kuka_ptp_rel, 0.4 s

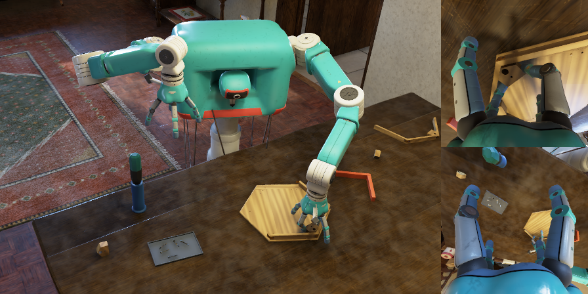R joints 91 63 -52 101 -73 111 153, 433 -244 358, 0 0 -100, 0 100 0, 126, tips 0 -73 123, 72 0 123, 0 72 123, -72 0 123. L joints 80 29 -88 54 -85 71 -23, 579 168 31, -1 -1 -100, 44 -90 0, 34, tips 0 23 123, 75 0 122, 0 -24 122, -75 0 122. Torso joints 413. Base. Camera 1599 -330 1104, -80 16 -58, 16 99 4

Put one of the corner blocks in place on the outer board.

L: PTP_REL {A1 0.06, A2 -0.60, A3 -0.15, A4 -1.21, A5 -0.02, A6 0.34, A7 -0.54}
L: GRIP(19.0)
